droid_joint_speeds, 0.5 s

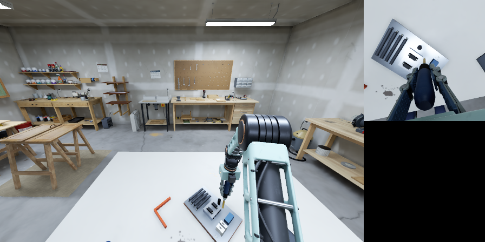R joints 12 38 -2 100 2 42 -15, 521 -123 195, 0 -1 -100, 0 -100 1, 29. Torso joints 436. Base. Camera 13 135 851, 93 0 -37, 0 -100 0

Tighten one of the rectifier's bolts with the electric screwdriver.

[-0.08, 0.00, 0.00, 0.00, 0.00, 0.00, 0.08, 0.89, 0.000, 0.000, 0.000, 0.000]
